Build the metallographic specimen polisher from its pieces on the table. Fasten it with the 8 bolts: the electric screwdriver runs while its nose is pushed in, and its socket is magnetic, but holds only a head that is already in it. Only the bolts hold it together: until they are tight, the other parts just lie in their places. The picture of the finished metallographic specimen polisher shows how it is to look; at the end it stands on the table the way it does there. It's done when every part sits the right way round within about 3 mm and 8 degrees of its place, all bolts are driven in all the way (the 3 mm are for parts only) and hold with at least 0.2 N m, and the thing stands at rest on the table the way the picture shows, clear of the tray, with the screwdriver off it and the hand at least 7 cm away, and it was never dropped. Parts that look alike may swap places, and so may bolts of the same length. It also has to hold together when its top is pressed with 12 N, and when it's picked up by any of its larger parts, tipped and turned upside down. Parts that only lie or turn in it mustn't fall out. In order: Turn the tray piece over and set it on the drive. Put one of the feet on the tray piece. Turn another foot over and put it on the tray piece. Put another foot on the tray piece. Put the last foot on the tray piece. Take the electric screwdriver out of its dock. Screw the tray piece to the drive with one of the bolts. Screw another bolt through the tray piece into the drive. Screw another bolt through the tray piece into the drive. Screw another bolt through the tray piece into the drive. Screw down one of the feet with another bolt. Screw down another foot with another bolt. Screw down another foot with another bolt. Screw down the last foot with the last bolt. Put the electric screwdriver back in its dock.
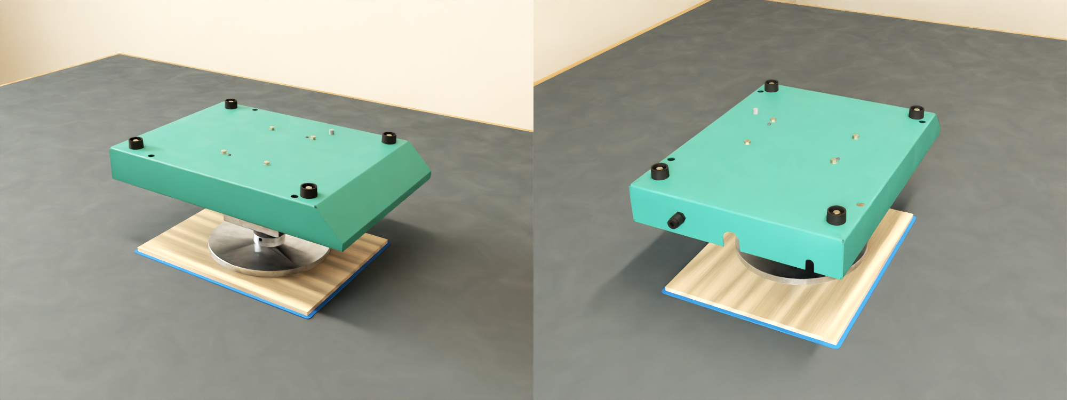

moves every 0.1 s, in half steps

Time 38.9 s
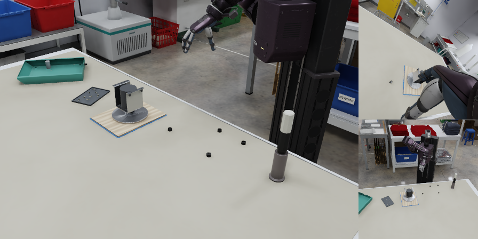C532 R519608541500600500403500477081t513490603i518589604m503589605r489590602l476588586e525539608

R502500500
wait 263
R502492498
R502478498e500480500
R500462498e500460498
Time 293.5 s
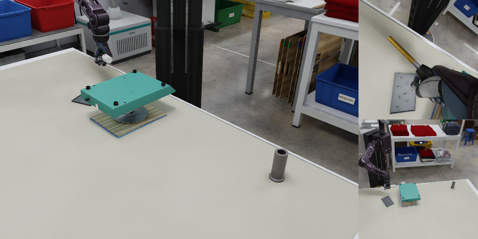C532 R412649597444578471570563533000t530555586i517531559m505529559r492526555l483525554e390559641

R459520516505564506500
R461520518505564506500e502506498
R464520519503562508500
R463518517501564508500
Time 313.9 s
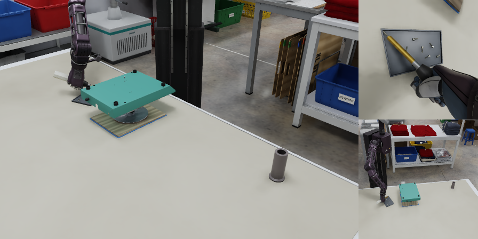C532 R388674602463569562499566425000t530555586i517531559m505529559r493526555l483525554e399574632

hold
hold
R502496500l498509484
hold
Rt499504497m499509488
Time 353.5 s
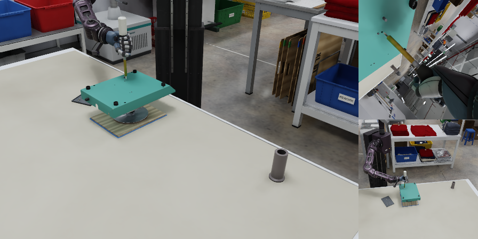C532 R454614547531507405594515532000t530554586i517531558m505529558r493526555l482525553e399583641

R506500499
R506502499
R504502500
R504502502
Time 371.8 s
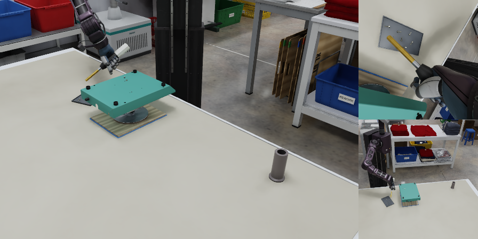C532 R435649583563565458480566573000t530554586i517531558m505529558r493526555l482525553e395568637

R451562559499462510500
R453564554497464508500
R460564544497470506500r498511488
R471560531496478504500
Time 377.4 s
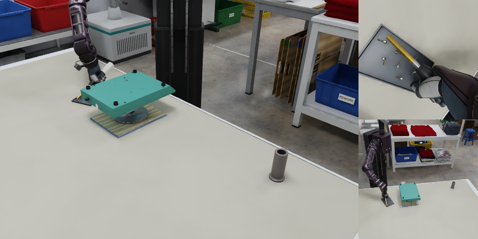C532 R419674597569569477453566558000t530553586i517531558m504529558r492526555l482525553e397578640

R516496497
R519496492i500508489
R519498488
R517498484
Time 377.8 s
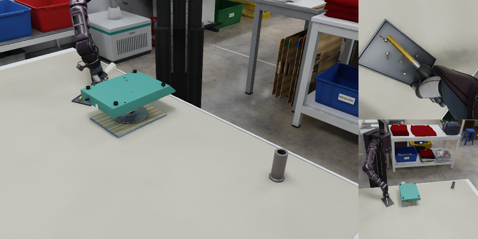C532 R422674595569569477454566559000t530553586i516531558m504529558r492526555l482525553e398579638

R513496485r499511488
R512494495
R513490507500502500500
R518490498500514500500
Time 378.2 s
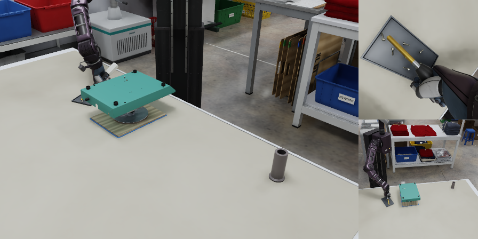C532 R425674594569569476454566559000t529554586i516531558m504529558r492526555l482525553e398579637

R526494480500528500500i501508489e507496487
R529498467502536500500
R525498464502536500500
R520498460500536502500
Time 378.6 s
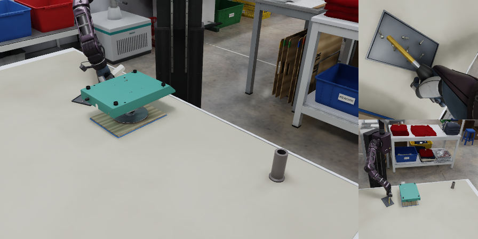C532 R430673587562568461470566569000t529554586i516531558m504529558r492526555l482525553e401579634

R518498460500536502500
R519496462500534500500
R517496464500532500500m500510489
R510496475500522500500i502507489
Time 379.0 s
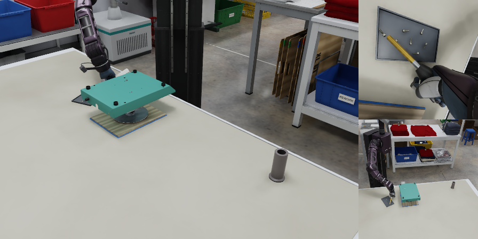C532 R433673578550569447488566574000t529554586i516531558m505529558r492526555l482525553e404580630

hold
R500496500500502502500
hold
hold
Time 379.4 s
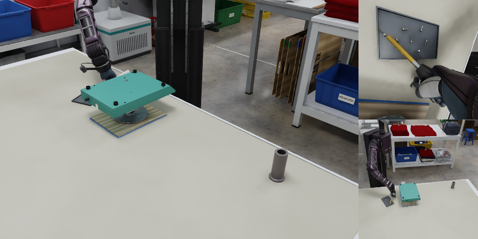C532 R433673576547569445491566575000t530553586i517530558m505529558r493526555l482525553e405580630

R502498502500500500500
hold
Ri501508490
hold
Rm500510490
hold
Ri500507489
hold
hold
hold
hold
Rr498511489
hold
hold
hold
Ri501507489
hold
hold
hold
hold
Rr499511488
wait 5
R502498502508498503500
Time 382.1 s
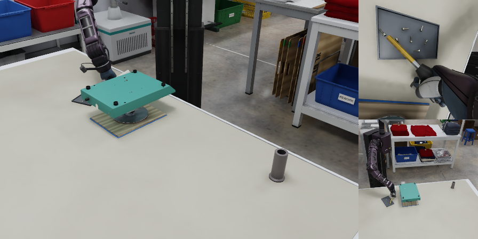C532 R433673576547569445491566574000t529554586i517531558m505529558r492526555l482525553e405581630

R502500502521494506500
R502502500523492506500
R502504500518494504500
R502504502512498503500
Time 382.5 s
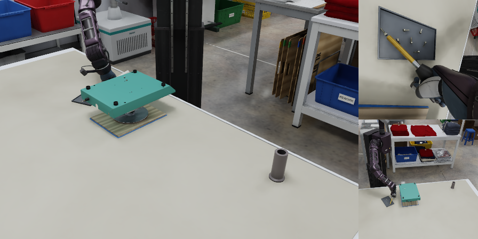C532 R433674577547577457485555582000t529554586i517531558m505529558r492526555l482525553e410582625

R502504502l498510484
Ri502507489m499510489
hold
Rr499511489
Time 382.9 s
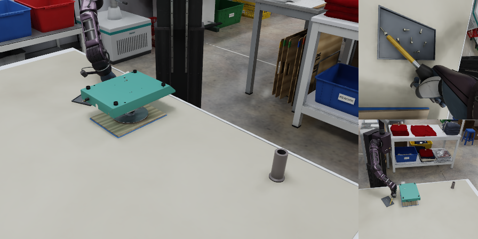C532 R434675577547578459485553583000t530553586i517530558m504529558r492526555l482524553e411583624

Rl499510484
hold
Ri501508489
hold
Rl500510484
hold
hold
Rm500510490
Rl499510484
Ri500508490
hold
hold
hold
hold
hold
hold
Ri501507489
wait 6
Rr498511488
hold
hold
Ri502508489
hold
hold
hold
hold
R498498502504498500500
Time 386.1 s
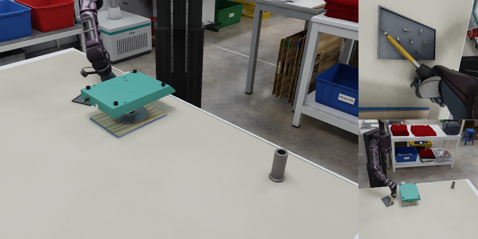C532 R433675577546578459485553583000t530553586i517530558m505529558r492526555l482525553e411583624

R494498503510496501500i501508490r499511489
R490498503510496499500
R488498503
R484498505502500500500
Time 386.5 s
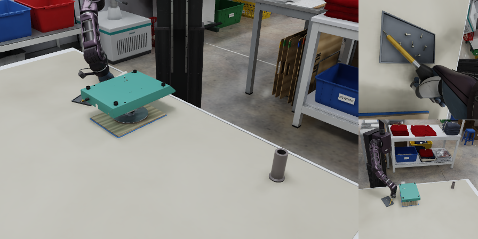C532 R431675577547580464483549585000t530553586i517531558m505529558r492526555l482525553e413584623

R483498510
R485498509
R487498509m500510489
R491498507
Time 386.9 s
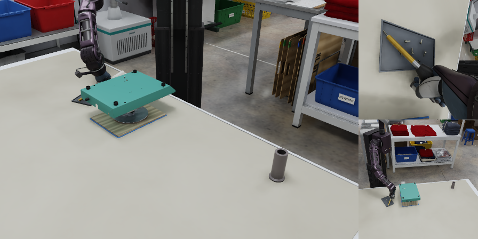C532 R427675579547581464483549586000t530553586i517531558m505529558r492526555l482525553e411583624

hold
R500498502i500508489
hold
hold
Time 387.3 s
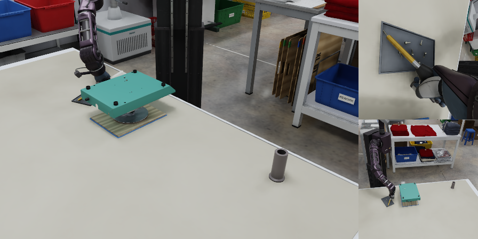C532 R427675579547581464483549586000t529554586i516531558m505529558r492526555l482525553e411583624

Rm500510490
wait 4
Ri501507489
hold
R500498500500502498500
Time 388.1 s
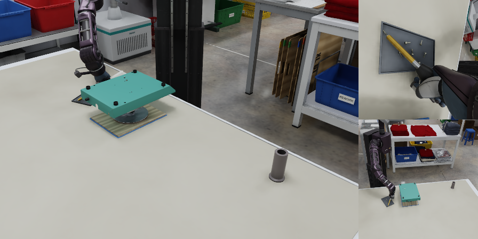C532 R427675579547581464483549586000t529554586i516530558m505529558r492526555l482525553e411583624

R493498495500510498500
R489498489500516498500
R489498489502516500500
R491498493502512500500
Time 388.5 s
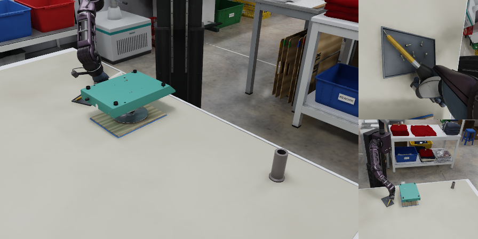C532 R425675577544581460489549587000t529554586i516530558m505529558r492526555l482525553e412584624

R498498496500506498500
hold
hold
Ri502508490
hold
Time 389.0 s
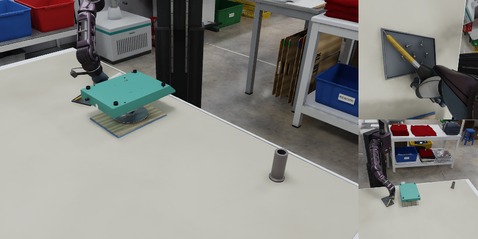C532 R424675576542581458493549587000t529554586i517530558m505529558r492526555l482525553e412584624

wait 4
Ri501507489
hold
Rm499510490
hold
R498498502500502498500
hold
R500498502500502498500
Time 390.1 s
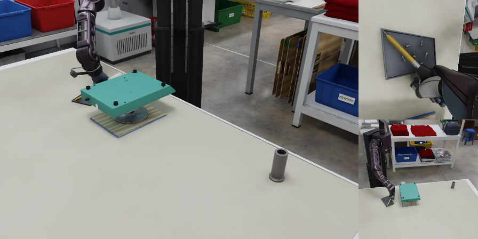C532 R424675575542581458494549587000t530553586i517530558m504529558r492526555l482525553e412584624

R500498500502504498500i500508490
hold
R498500502
hold
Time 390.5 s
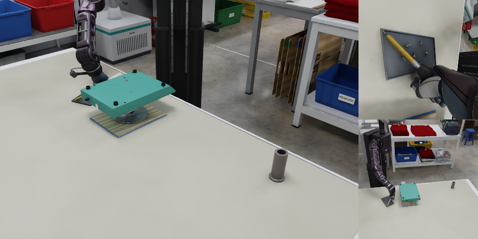C532 R424675575541581458495548587000t529554586i516531558m504529558r492526555l482525553e413585624

R500498504500500498500m500510490r499511488
hold
hold
hold
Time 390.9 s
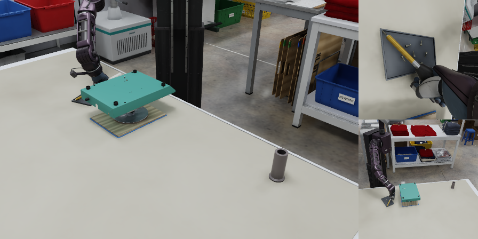C532 R424676575541581458495548587000t529554586i516531558m504529558r493526555l482525553e412584624

Ri501507489
hold
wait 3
Ri502508490
hold
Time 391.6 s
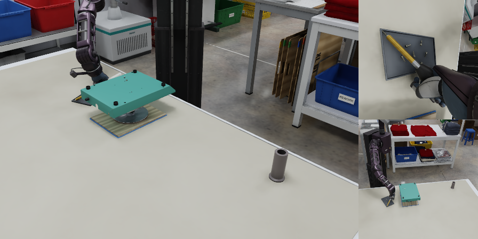C532 R424675575541581458495548587000t529554586i517530558m504529558r493526555l482525553e412584624

Rm500510489
hold
hold
R500498502498500498500
R501498506492498497500r498511489
